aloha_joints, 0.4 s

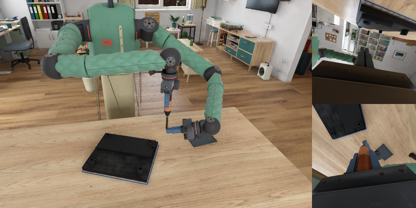R joints 85 5 -82 83 -95 97 14, 764 228 296, -1 0 -100, -90 44 0, 31. L joints 47 50 -58 84 144 -76 86, 765 238 133, -25 -95 -19, 97 -26 0, 2. Torso joints 703. Base. Camera 1530 20 758, -84 17 -51, 19 98 1
[0.815, 0.866, -1.011, 1.470, 2.506, -1.326, 1.506, 0.02, 1.490, 0.088, -1.429, 1.457, -1.666, 1.692, 0.242, 0.29, 0.703, 0.000, 0.000, 0.000]

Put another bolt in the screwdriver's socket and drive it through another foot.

[0.814, 0.866, -1.009, 1.469, 2.511, -1.328, 1.505, 0.00, 1.493, 0.089, -1.433, 1.459, -1.662, 1.690, 0.139, 0.00, 0.704, 0.000, 0.000, 0.000]
